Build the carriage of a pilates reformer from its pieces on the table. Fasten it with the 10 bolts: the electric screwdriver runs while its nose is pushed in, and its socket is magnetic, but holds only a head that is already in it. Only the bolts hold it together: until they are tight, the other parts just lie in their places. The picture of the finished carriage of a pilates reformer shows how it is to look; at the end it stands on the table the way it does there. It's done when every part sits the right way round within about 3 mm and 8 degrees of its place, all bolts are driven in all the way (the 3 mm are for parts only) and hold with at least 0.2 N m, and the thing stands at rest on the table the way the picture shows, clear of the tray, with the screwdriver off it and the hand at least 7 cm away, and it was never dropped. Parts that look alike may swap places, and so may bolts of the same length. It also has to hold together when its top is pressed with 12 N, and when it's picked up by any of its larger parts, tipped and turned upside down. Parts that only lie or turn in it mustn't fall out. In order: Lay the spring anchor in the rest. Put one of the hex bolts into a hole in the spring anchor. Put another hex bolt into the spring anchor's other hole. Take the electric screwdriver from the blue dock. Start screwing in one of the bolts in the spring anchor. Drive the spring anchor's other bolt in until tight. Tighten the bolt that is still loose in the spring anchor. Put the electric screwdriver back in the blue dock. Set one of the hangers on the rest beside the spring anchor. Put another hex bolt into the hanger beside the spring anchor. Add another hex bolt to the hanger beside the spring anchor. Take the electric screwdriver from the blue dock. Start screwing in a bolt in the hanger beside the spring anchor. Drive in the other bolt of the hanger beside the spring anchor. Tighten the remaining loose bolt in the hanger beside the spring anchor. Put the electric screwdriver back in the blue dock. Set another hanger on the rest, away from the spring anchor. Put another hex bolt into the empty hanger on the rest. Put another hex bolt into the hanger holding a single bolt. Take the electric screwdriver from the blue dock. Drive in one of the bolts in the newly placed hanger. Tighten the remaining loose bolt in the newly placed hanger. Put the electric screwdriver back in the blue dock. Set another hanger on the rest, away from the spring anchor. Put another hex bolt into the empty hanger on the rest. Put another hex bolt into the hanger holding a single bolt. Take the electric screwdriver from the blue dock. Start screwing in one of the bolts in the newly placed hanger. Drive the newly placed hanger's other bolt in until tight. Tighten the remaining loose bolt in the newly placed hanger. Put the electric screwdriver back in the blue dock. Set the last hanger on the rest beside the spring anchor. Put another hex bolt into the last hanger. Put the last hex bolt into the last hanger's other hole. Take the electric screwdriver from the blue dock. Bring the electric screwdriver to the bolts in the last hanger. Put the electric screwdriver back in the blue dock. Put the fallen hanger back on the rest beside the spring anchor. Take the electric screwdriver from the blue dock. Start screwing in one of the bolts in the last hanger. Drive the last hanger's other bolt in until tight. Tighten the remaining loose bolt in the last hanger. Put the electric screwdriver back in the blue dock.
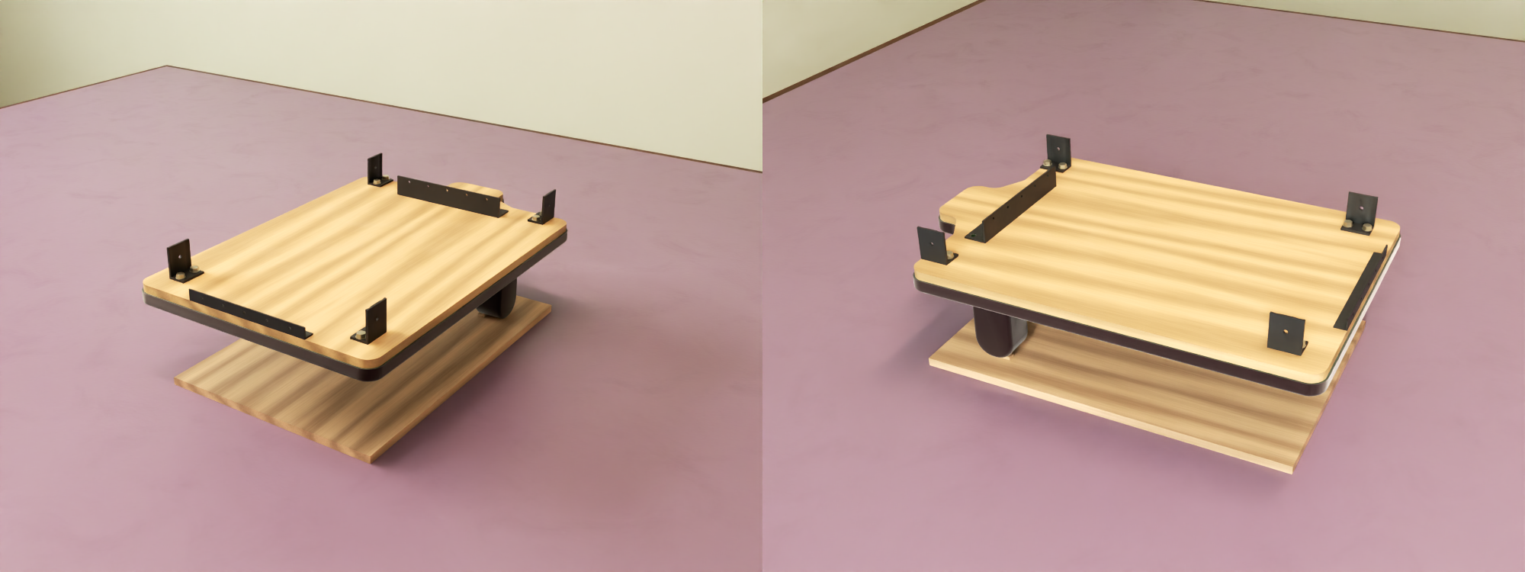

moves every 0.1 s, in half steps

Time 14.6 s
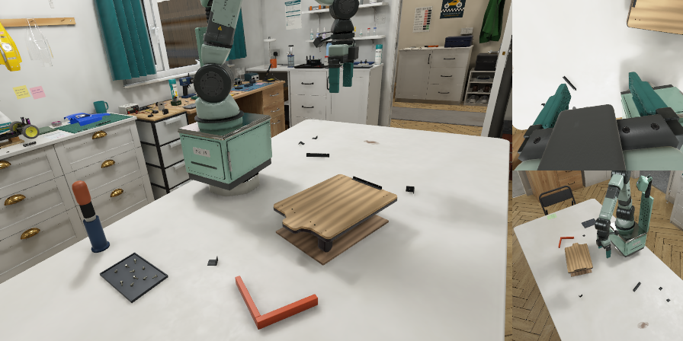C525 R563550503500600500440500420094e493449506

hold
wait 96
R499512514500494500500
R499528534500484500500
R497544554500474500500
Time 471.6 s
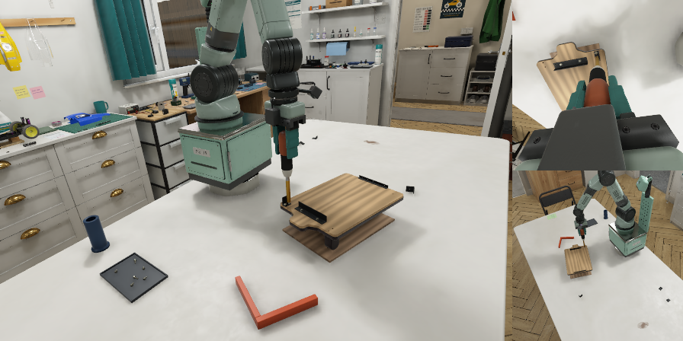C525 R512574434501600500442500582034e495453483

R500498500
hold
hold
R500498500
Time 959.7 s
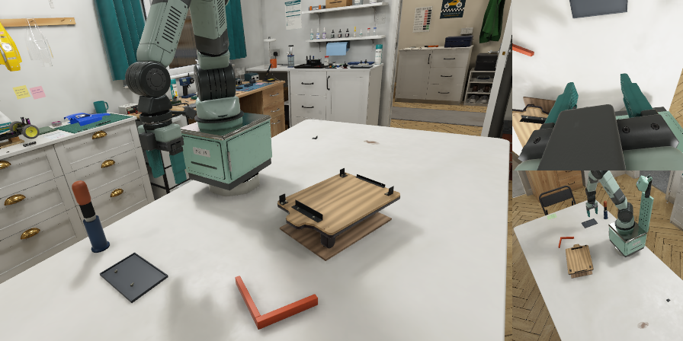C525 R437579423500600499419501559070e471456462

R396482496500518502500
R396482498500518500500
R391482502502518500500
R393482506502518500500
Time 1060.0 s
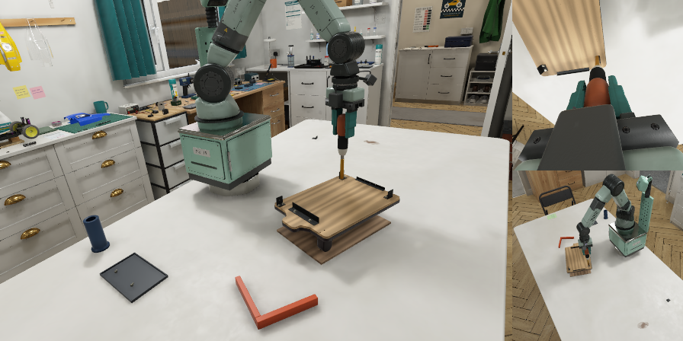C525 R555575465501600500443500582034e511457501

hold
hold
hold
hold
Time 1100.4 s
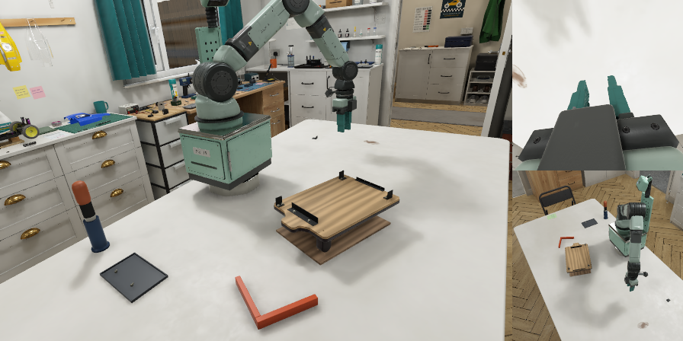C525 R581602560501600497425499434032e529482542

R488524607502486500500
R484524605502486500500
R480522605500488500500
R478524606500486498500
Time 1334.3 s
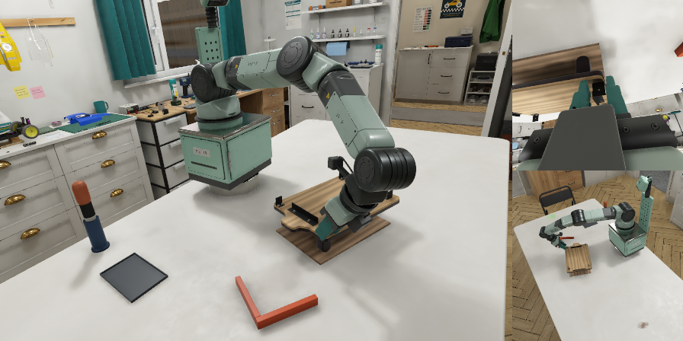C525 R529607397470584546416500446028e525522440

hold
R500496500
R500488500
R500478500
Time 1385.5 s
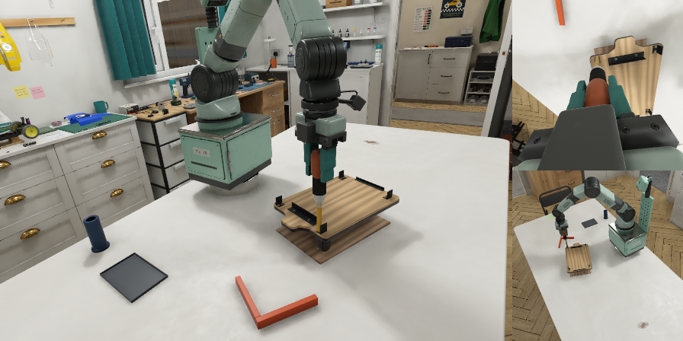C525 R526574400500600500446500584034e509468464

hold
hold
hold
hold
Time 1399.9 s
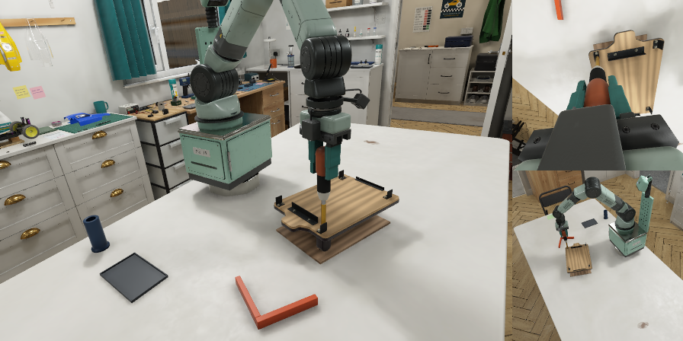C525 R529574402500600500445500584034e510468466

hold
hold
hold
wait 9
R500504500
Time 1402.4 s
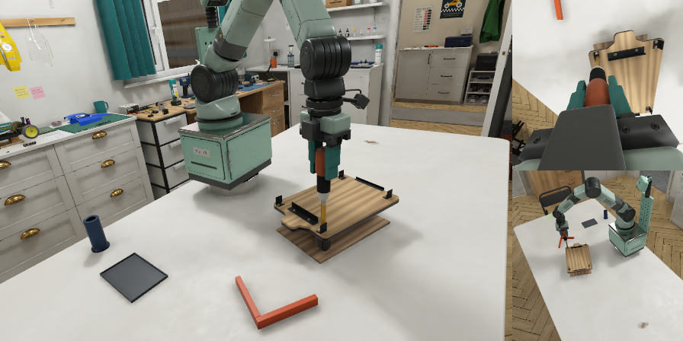C525 R529574402500600500445500584034e510468466

R500496500
hold
hold
hold
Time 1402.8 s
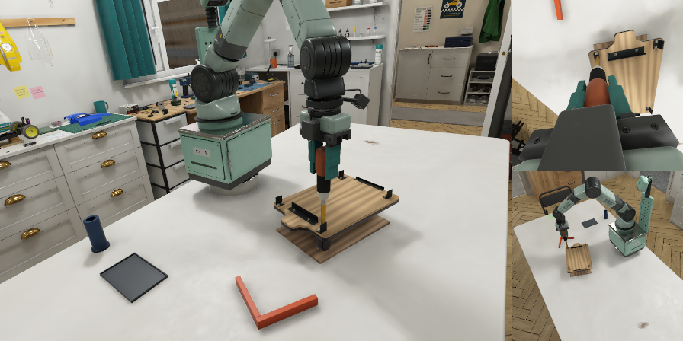C525 R529574402500600500445500584034e510468466

hold
hold
hold
hold
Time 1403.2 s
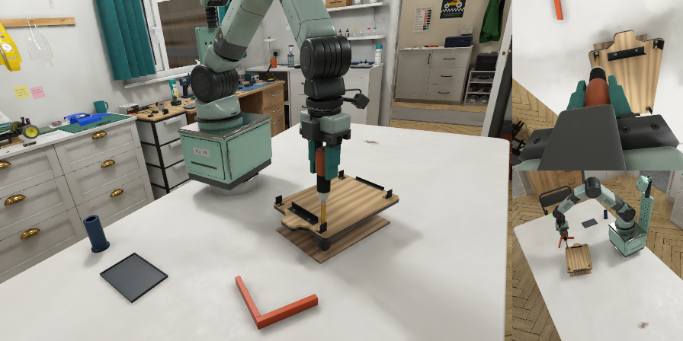C525 R529574402500600500445500584034e510468466

hold
hold
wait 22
R500504500
R500512500
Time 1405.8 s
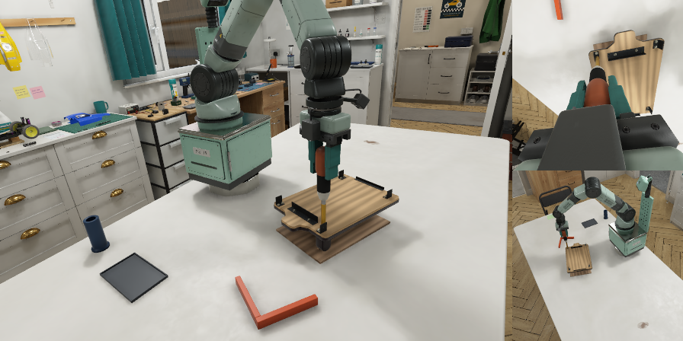C525 R529574402500600500445500584034e510468466

R500514500
hold
hold
R500508502
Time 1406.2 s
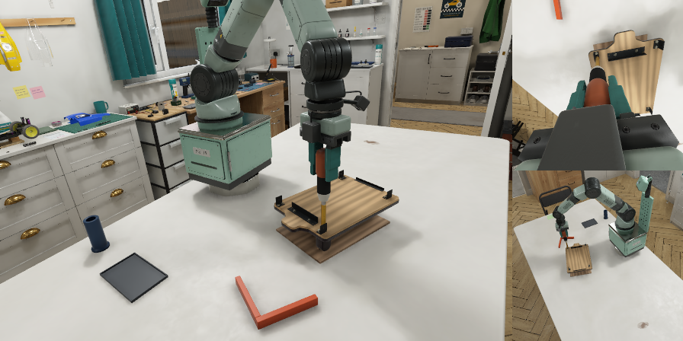C525 R529575402500600501445500584034e510468465

hold
hold
R498500500
R498492500
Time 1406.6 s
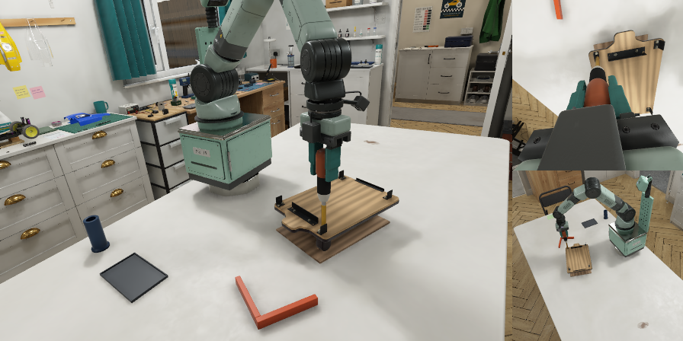C525 R529575402500600500445500584034e510468465

R498492500
hold
hold
hold
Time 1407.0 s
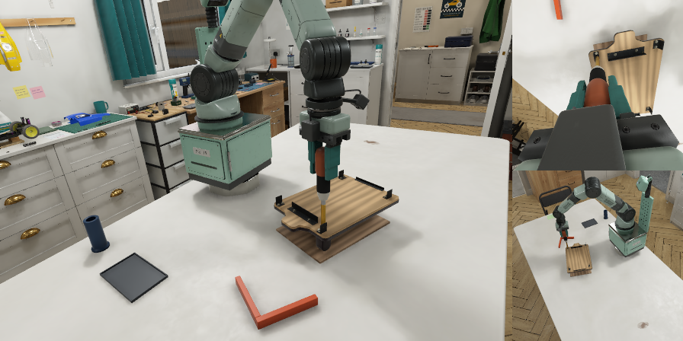C525 R528574402500600500445500584034e510468466

hold
hold
hold
hold
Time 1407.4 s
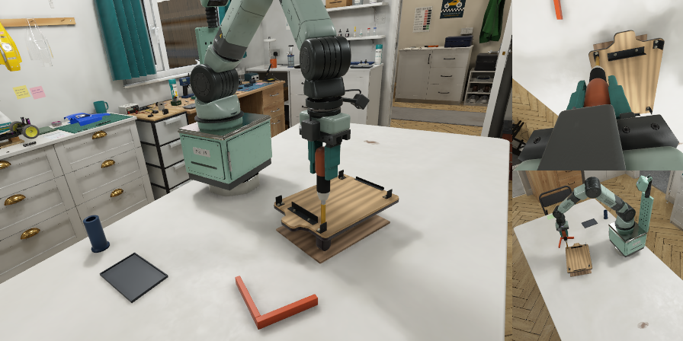C525 R528574402500600500445500584034e510468466

hold
hold
hold
hold
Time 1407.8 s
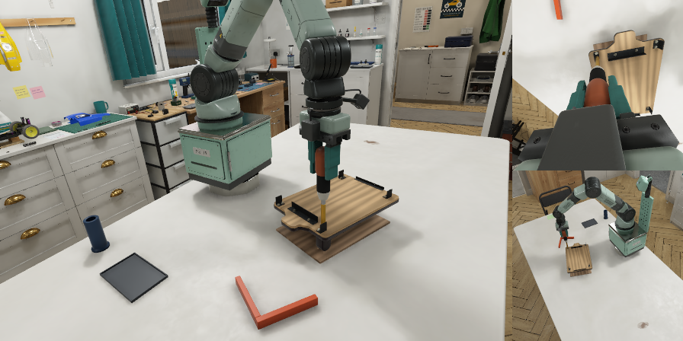C525 R528574402500600500445500584034e510468466

hold
hold
hold
hold
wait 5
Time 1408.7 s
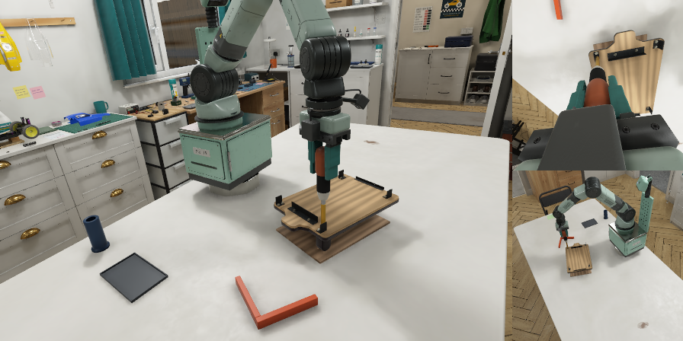C525 R528574402500600500445500584034e510468466

R500500500
R500506500
R500514500
R500514500
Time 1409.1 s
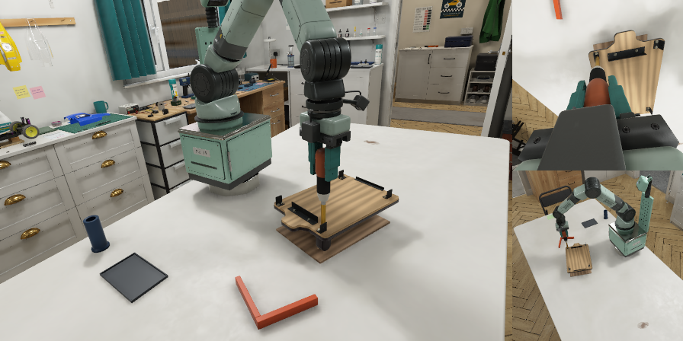C525 R529575402500600501445500584034e510468465

hold
hold
R500508500
hold
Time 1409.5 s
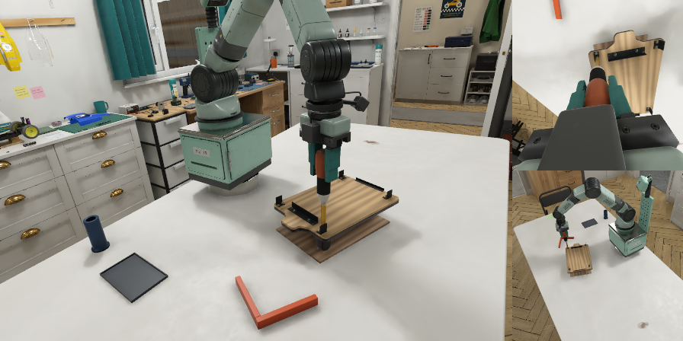C525 R529576402500600501445500584034e510468465

hold
R500500500
R500492500
R500492500
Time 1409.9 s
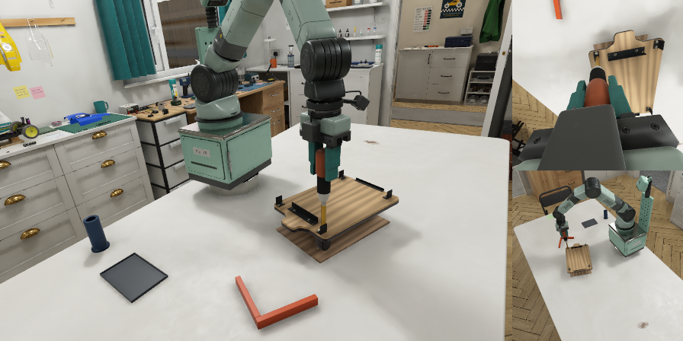C525 R529575402500600500445500584034e510468465

hold
hold
hold
hold
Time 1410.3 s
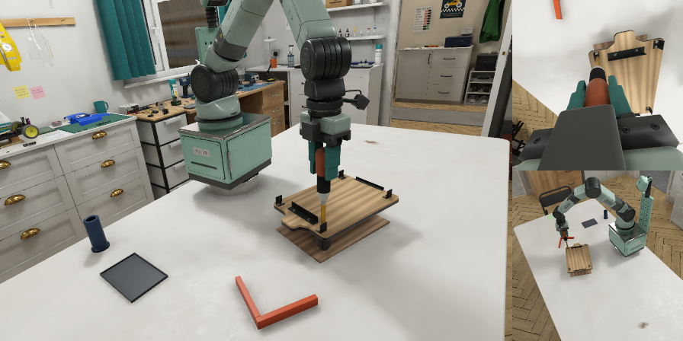C525 R529575402500600501445500584034e510468465

hold
hold
hold
hold
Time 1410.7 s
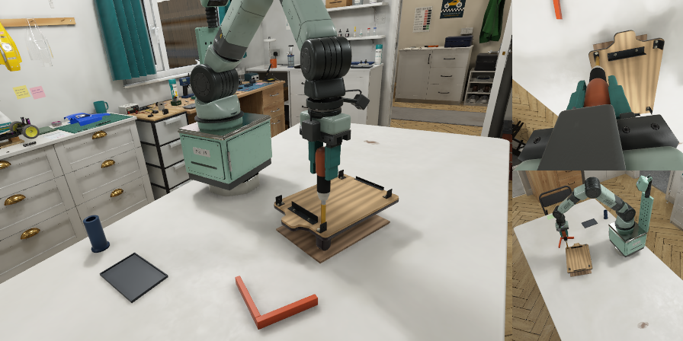C525 R529575402500600501445500584034e510468465

hold
hold
hold
hold
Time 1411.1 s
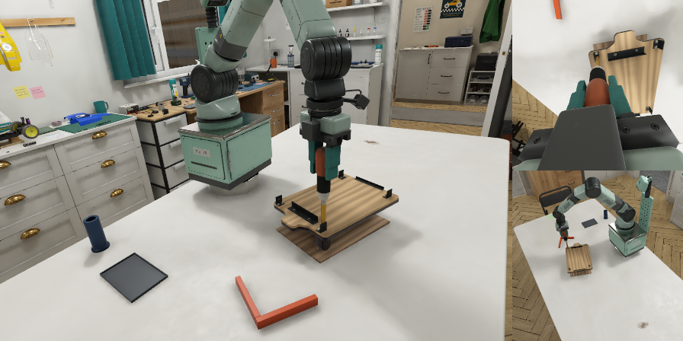C525 R529575402500600501445500584034e510468465

hold
hold
hold
hold
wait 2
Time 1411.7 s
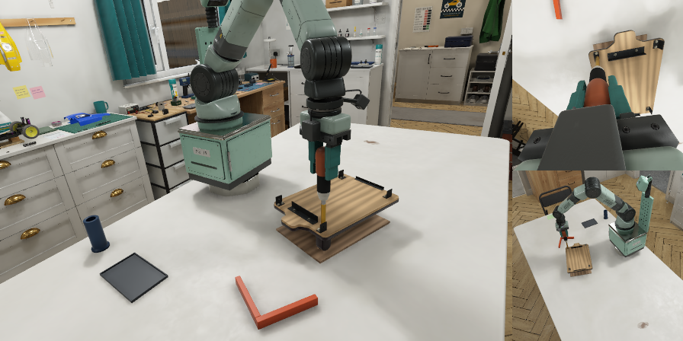C525 R529575402500600501445500584034e510468465

hold
hold
R500506500
R500512502
R500514502
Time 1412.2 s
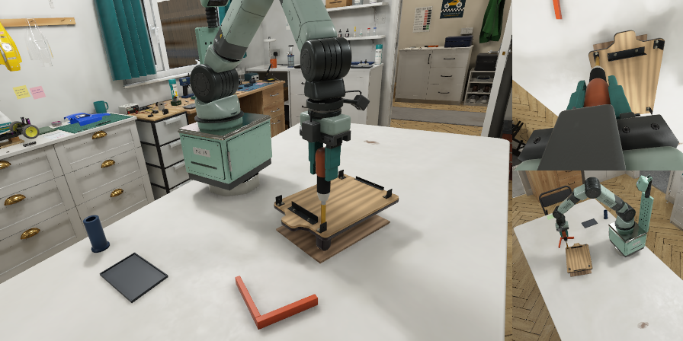C525 R529575403500600501445500584034e510468465

hold
hold
hold
R500508500
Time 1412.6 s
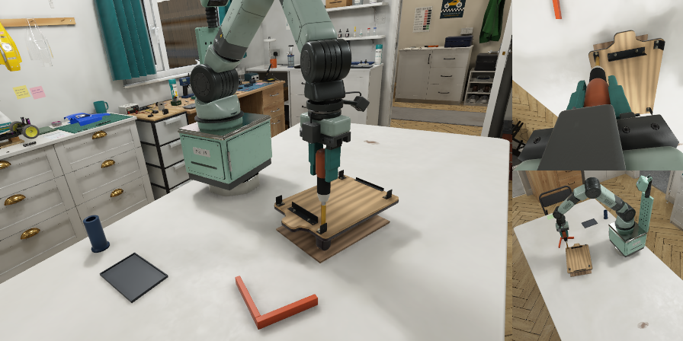C525 R529576403500600500445500584034e510468465

hold
R498500500
R498492500
R500492500
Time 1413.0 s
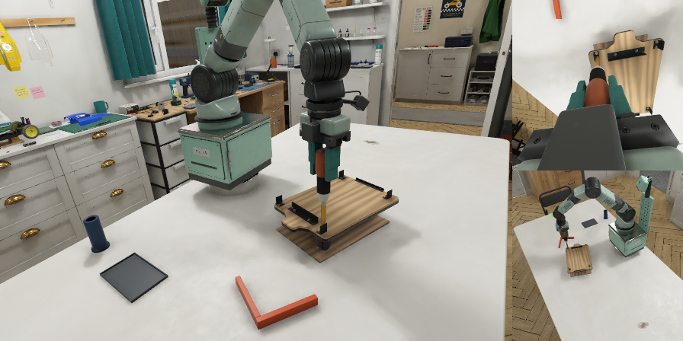C525 R529575403500600500445500584034e510468465

hold
hold
hold
hold
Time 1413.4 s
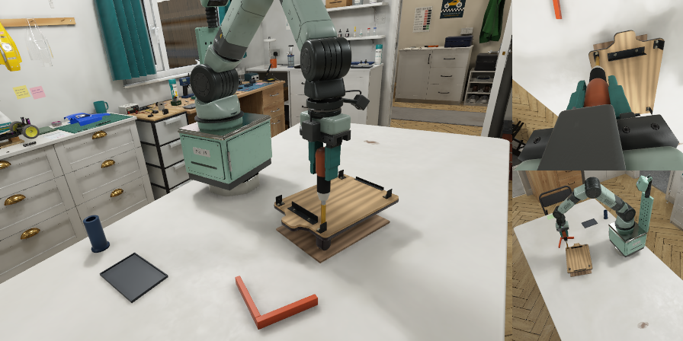C525 R529575403500600500445500584034e510468466

hold
hold
hold
hold
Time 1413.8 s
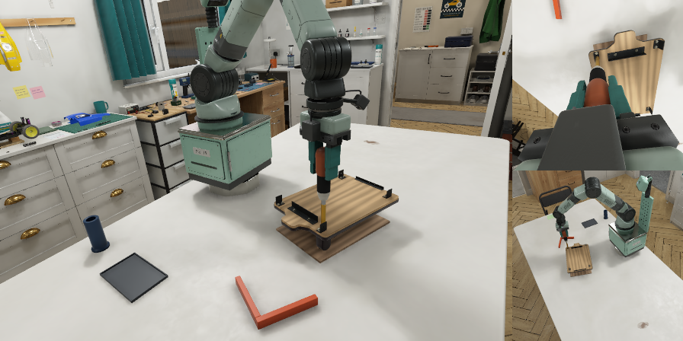C525 R529575403500600500445500584034e510468466

hold
hold
hold
hold
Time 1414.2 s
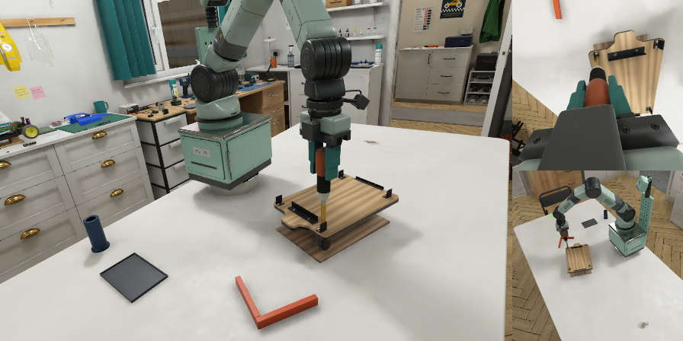C525 R529575403500600500445500584034e510468466

hold
hold
hold
R500498500498500500500
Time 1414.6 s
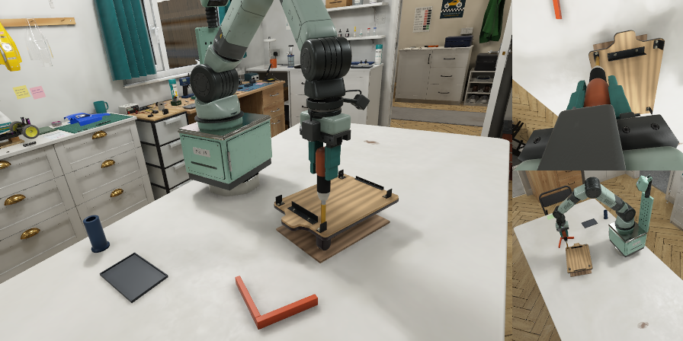C525 R529575403500600500445500584034e510468466

hold
hold
hold
hold
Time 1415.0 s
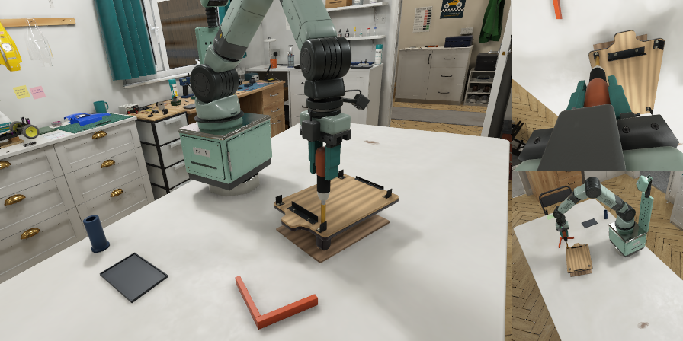C525 R529575403500600500445500584034e510468466

hold
R500506500
R500514500
R500514500
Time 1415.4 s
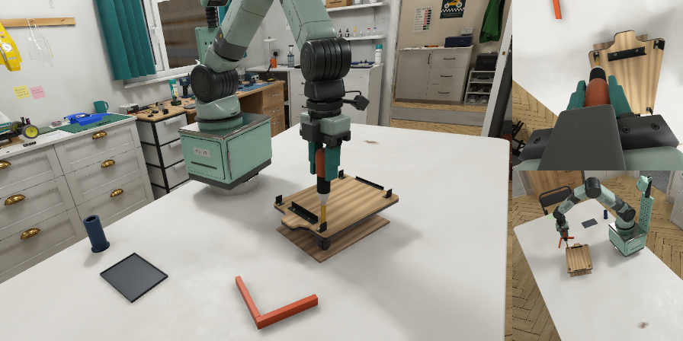C525 R529575403500600500445500584034e510468466

hold
R500508500
hold
R498500500
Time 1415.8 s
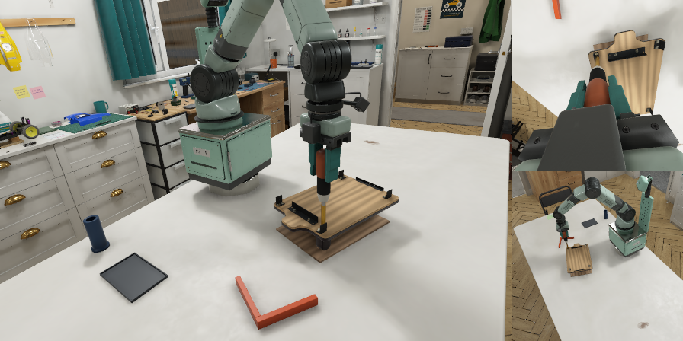C525 R529576403500600500445500584034e510468465

R498492500
R500494500
R500496500
hold
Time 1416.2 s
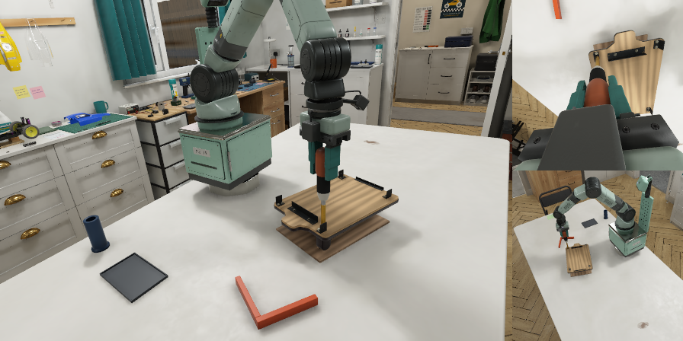C525 R529575403500600500445500584034e510468466

hold
hold
hold
hold
hold
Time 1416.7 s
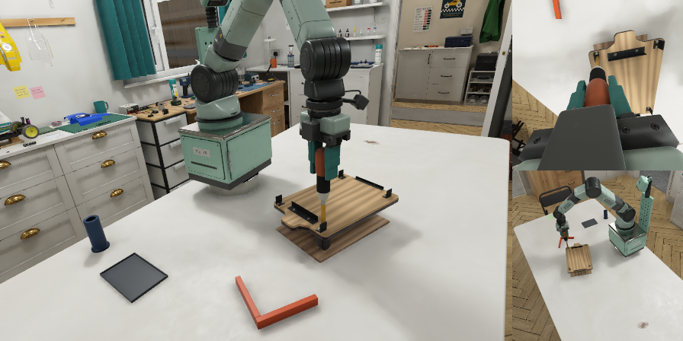C525 R529575403500600500445500584034e510468466

hold
hold
hold
hold
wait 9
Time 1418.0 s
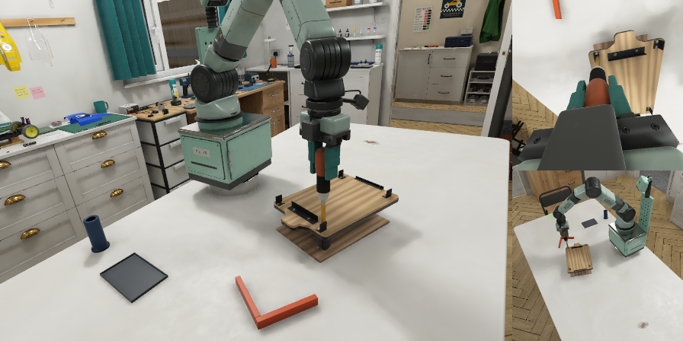C525 R529575403500600500445500584034e510468466

R500506500
R500514500
R500514500
hold
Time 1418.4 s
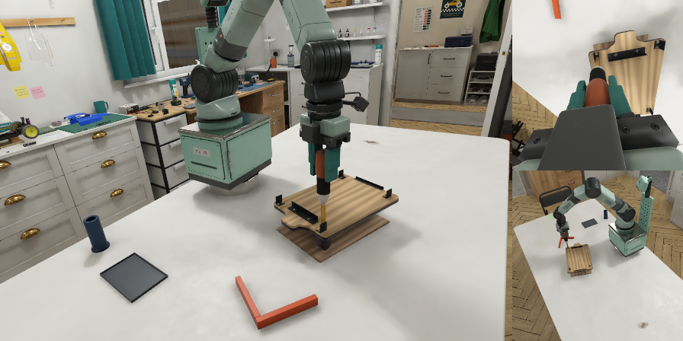C525 R529576403500600500445500584034e510468465

R500500500
R500492500
hold
R500496500
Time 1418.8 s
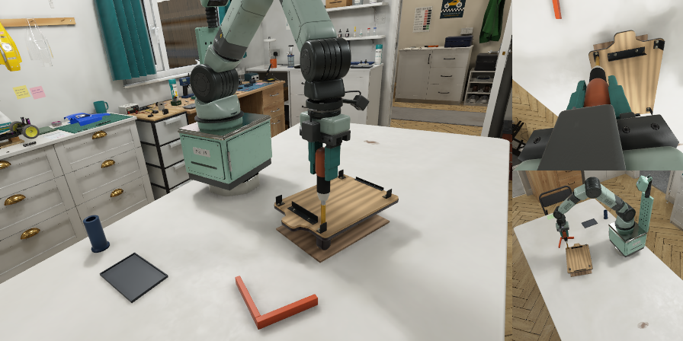C525 R529575403500600500445500584034e510468466

hold
hold
hold
hold
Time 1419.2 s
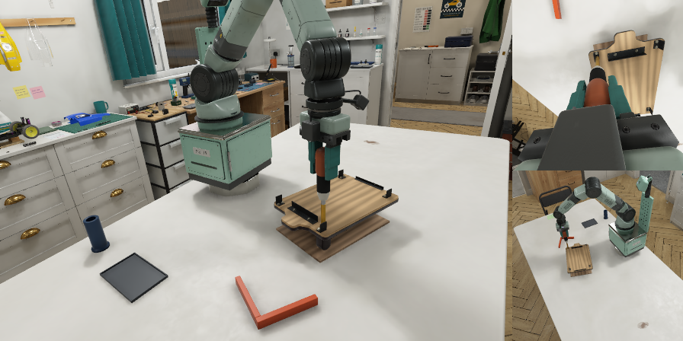C525 R529575403500600500445500584034e510468466

hold
hold
hold
hold
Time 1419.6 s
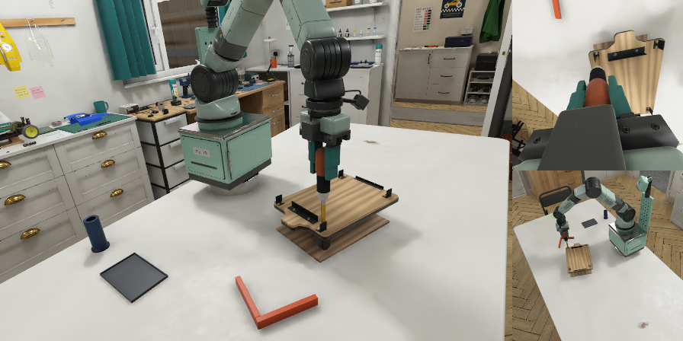C525 R529575403500600500445500584034e510468466

hold
hold
hold
hold
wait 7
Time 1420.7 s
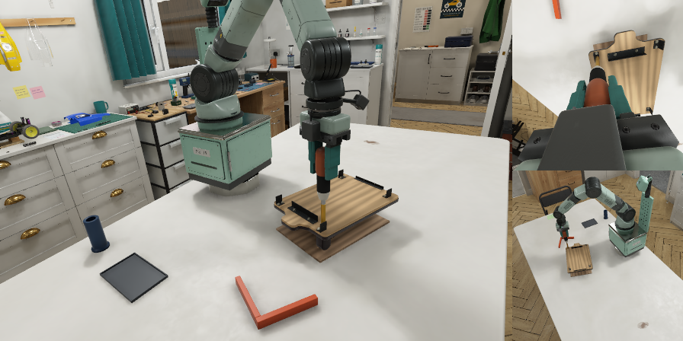C525 R529575403500600500445500584034e510468466

R500500498
R500508500
R500514500
hold
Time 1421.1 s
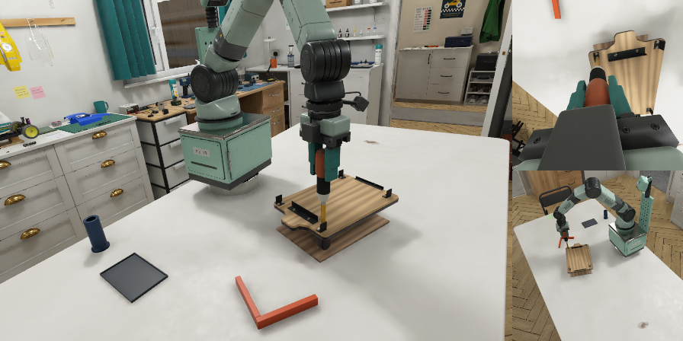C525 R529576403500600500445500584034e510468466

R500504500
R498496500
R498492500
hold
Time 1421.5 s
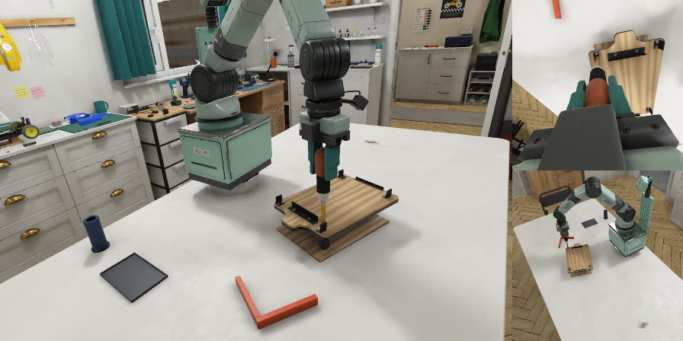C525 R529575403500600500445500584034e510468466

hold
hold
hold
hold
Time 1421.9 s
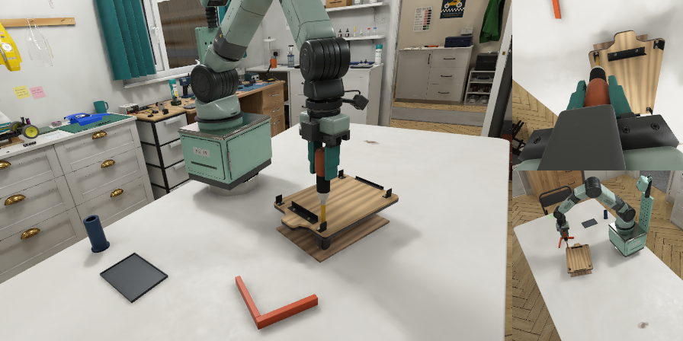C525 R529575403500600500445500584034e510468466

hold
hold
hold
hold
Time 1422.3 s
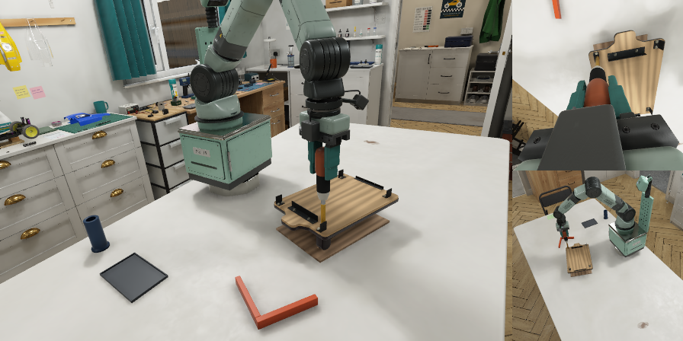C525 R529575403500600500445500584034e510468466

hold
hold
hold
hold
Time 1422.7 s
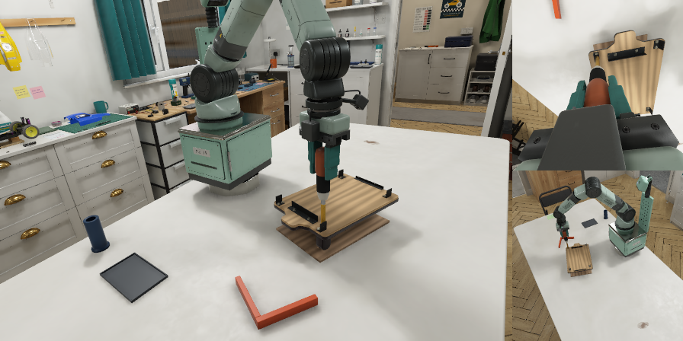C525 R529575403500600500445500584034e510468466

hold
hold
hold
hold
hold
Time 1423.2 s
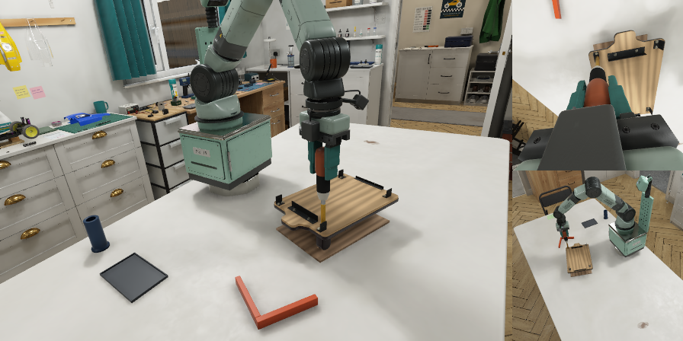C525 R529575403500600500445500584034e510468466

hold
R500502500
R500510500
R500514500
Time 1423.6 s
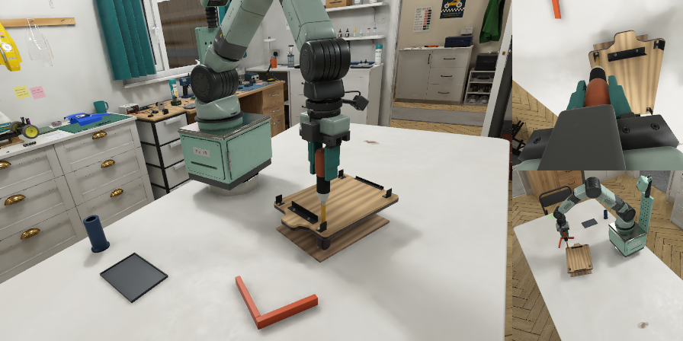C525 R529575403500600500445500584034e510468466

R500510500
R500502500
R500496500
R500494500
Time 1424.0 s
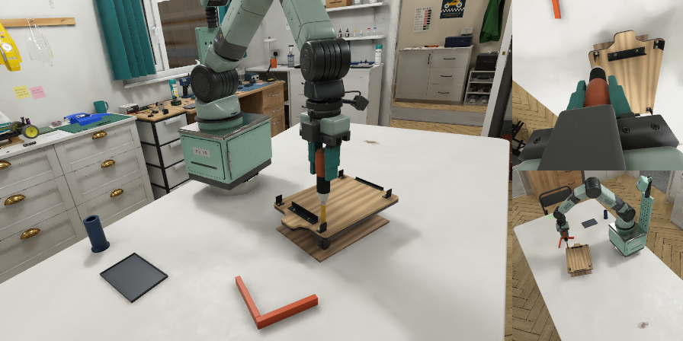C525 R529575403500600500445500584034e510468466

hold
hold
hold
hold
